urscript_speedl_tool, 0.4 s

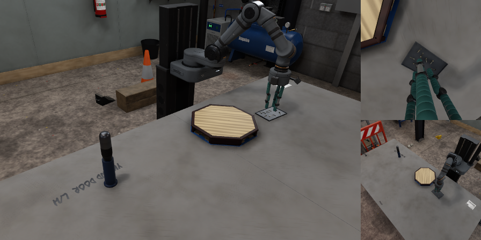R 501 659 1252, -1 100 0, -38 -1 92, 35. Base. Camera 715, 2 52 85, 100 -4 0

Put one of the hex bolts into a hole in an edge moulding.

speedl(in_tool([-0.014, -0.001, 0.025, 0.01, 0.00, 0.87]), a=5)
rq_move(227)
set_base([0.000, 0.000, 0.000])
